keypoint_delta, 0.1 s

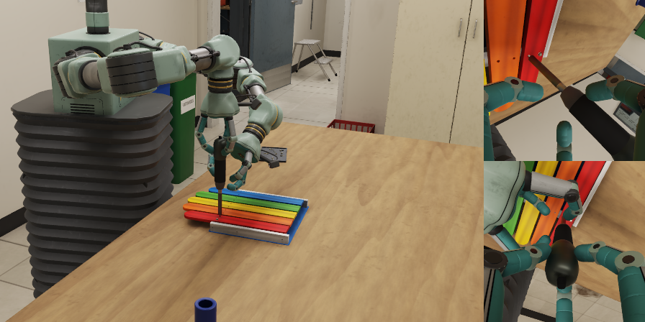R -45 446 1329, 0 100 0, -39 0 -92, 28, tips 0 -25 144, 18 10 143, -18 10 143. L -32 542 1347, -46 60 -66, 54 -40 -74, 50, tips 0 33 134, 28 -16 133, -28 -16 133. Base. Camera 1421, 1 34 94, 100 -2 0

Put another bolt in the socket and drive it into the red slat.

R500507500494501485505501512t499515493i485491492m516489491 L494491491503498497498501504t500500500i500500500m500500500 B500500500
